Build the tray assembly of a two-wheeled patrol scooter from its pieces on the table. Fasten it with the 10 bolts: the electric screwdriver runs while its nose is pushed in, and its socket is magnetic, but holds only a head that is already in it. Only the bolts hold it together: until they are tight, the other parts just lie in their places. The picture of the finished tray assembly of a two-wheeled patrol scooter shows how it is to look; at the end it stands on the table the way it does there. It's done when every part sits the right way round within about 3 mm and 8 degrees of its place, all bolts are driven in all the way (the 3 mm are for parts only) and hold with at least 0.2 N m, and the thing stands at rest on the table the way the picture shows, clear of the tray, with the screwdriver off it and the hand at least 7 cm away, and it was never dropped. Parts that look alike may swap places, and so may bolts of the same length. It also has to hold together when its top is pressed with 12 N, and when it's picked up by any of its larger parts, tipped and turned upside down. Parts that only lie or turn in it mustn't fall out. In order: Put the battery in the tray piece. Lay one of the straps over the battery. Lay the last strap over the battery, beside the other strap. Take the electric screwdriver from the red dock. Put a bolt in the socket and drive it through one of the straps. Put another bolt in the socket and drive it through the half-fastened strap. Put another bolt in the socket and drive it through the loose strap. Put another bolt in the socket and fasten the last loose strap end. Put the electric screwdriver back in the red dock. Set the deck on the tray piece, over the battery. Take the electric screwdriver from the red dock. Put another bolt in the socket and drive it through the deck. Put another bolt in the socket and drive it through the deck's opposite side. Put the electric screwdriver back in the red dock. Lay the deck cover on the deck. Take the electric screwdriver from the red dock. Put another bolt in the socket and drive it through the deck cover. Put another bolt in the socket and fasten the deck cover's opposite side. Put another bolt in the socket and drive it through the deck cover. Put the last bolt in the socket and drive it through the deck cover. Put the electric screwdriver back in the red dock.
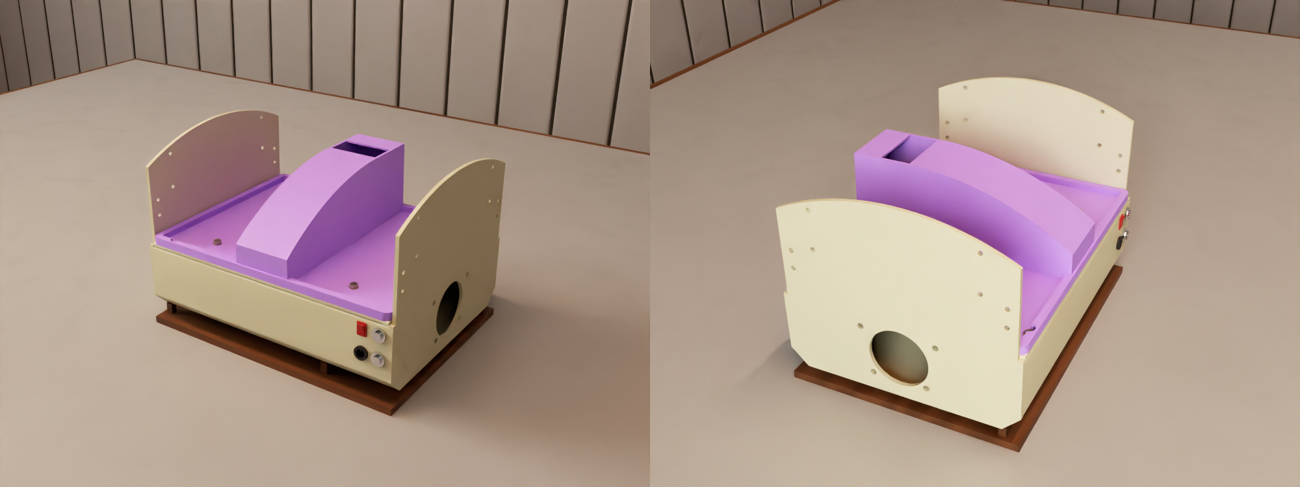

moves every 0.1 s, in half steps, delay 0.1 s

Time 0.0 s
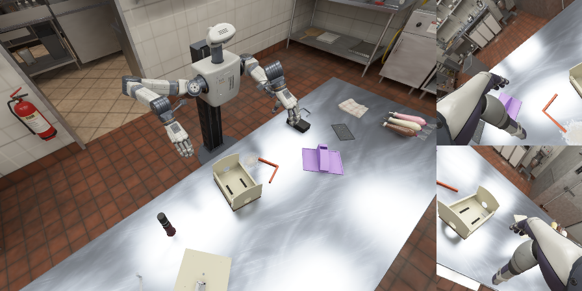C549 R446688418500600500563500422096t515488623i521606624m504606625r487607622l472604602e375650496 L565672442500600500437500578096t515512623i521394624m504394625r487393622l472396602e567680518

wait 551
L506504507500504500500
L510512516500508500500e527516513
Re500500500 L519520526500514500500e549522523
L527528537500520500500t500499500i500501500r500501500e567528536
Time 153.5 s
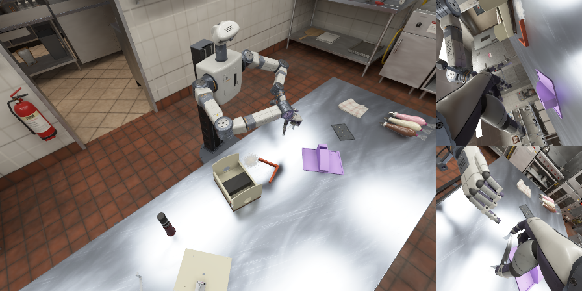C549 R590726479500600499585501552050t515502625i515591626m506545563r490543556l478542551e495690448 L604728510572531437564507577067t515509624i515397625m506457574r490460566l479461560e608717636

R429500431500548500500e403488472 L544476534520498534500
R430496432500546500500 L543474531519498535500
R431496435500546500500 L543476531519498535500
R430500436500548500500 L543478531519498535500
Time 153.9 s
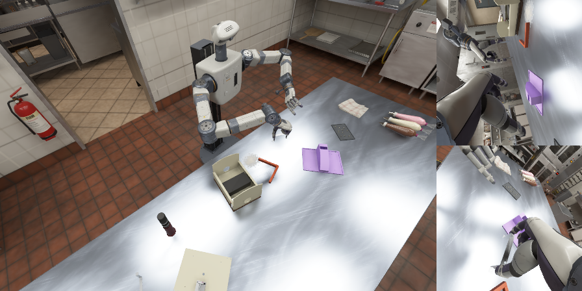C549 R573726462500600500599500515050t515502625i515591626m506545563r490543556l478542551e469689441 L614723518560559446560512579067t515509624i515397625m506457574r490460566l479461560e612695644

R427502435500546500500 L545478532519498535500
R426502432500546500500 L545480532519498535500
R425500429499546502500e420488505 L545480532521498536500
R425500429499546502500 L545482532521500536500
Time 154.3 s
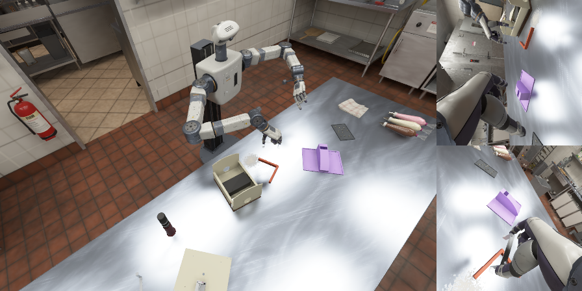C549 R558726450500600500599500484050t515502625i515591626m506545563r490543556l478542551e455688441 L622720525545577455555515582067t515509624i515397625m506457574r490460566l479461560e612688647

R428500428500548500500 L544482529519500535500
R429500431500548500500 L544482529519498535500
R428500433499546502500 L545480528520498534500
R425500434497546501500 L546480528520498534500
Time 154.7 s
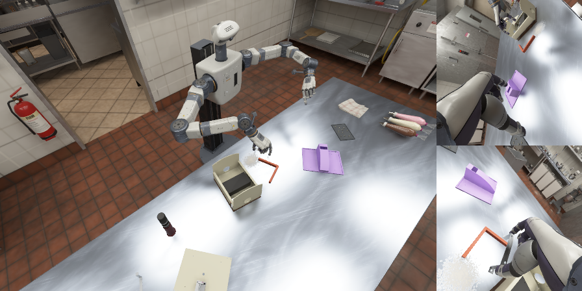C549 R542726434500600500586500450050t515502625i515591626m506545563r490543556l478542551e440686443 L631716532523592467551518584067t515509624i515397625m506457574r490460566l479461560e613686645

R425502434497546501500 L548480529518498533500
R430504434500544500500 L545482528517498530500
R436506439500542500500 L535486523515498525500
R444510445499538502500 L527490517512498521500
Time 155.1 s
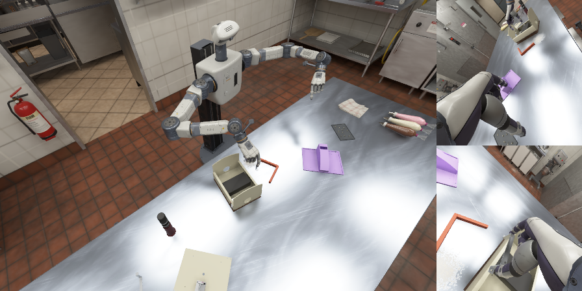C549 R526727420500600499565499424050t515502625i515591626m506545563r490543556l478542551e428685447 L640712539501598479545518587067t515509624i515397625m506457574r490460566l479461560e615685638

R457518455499530502500 L518494513508500515500
R469528468500520500500 L512496508506500507500
R482536483500512500500
R490536493
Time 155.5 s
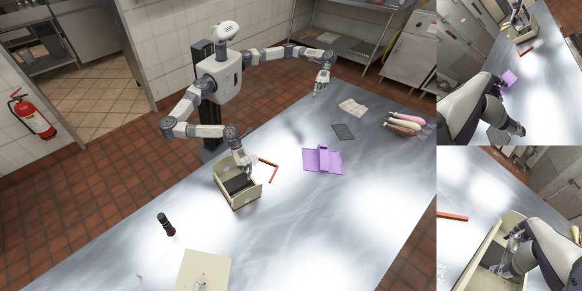C549 R518732411500600499548500412050t515502625i515591626m506545563r490543556l478542551e424685449 L644711541492598484543518588067t515509624i515397625m506457574r490460566l479461560e617684634

R498534499500502500500
R500528500
R502518501
R502510501
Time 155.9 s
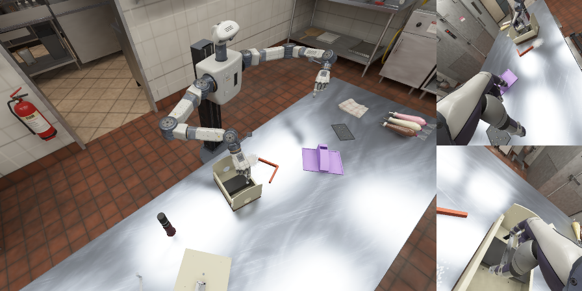C549 R517739411499600499547500412050t515502625i515591626m506545563r490543556l478542551e424687449 L643711541492598485543517588067t515509624i515397625m506457574r490460566l479461560e617684634

hold
hold
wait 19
R501504498
R499506497497500501500
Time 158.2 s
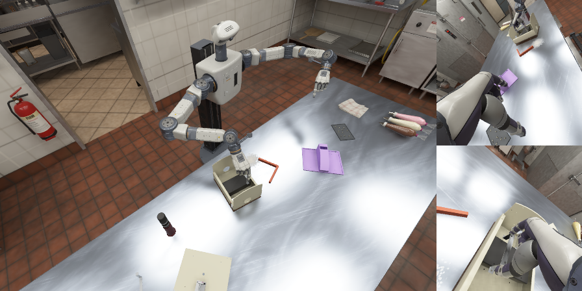C549 R517739411500600499547500412050t515502625i515591626m506545563r490543556l478542551e424687449 L643711541492598485543517588067t515509624i515397625m506457574r490460566l479461560e617684634

R499508497e501494498
R498510499
R499510497
R498514499
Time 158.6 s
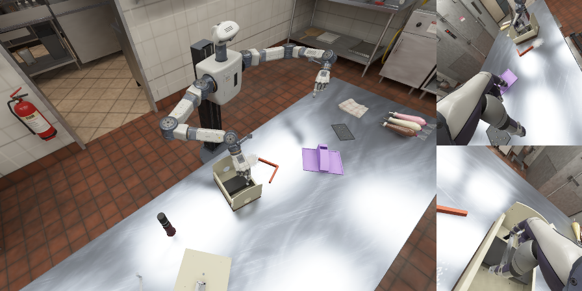C549 R517741410499600498547499412050t515502625i515591626m506545563r490543556l478542551e424686449 L643711541492598485543517588067t515509624i515397625m506457574r490460566l479461560e617684634

R500516500
R500520500
R500524500
R500528500
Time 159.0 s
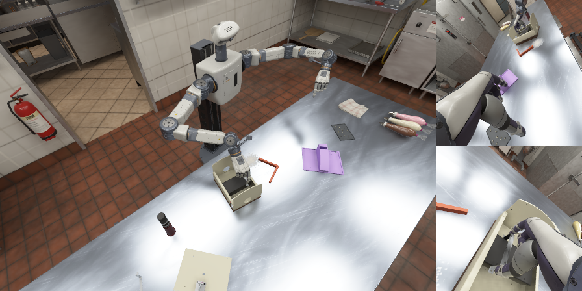C549 R517744410499600498547499412050t515502625i515591626m506545563r490543556l478542551e424687449 L643711541492598485543517588067t515509624i515397625m506457574r490460566l479461560e617684634

R503528499
R503526499
R503520499
R501512498
